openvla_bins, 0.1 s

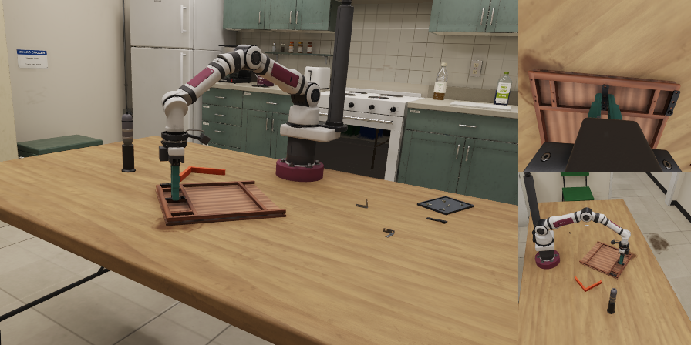R -229 60 1162, -5 96 26, -31 -27 91, 11. Camera 406, 5 -96 -26

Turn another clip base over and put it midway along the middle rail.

128 128 128 128 128 129 82
